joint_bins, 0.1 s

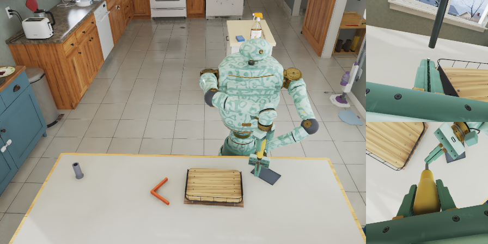R joints 109 1 -91 62 138 -115 55, 538 20 318, 0 0 -100, -71 70 0, 34. L joints 74 16 -125 97 -4 -100 -25, 529 21 114, 96 -26 -5, -26 -96 1, 2. Torso joints 321. Base. Camera 1642 -248 1305, -79 -8 -60, -7 100 -4

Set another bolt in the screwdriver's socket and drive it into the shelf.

127 128 128 129 127 129 128 1 128 128 128 128 128 128 128 7 128 128 128 128
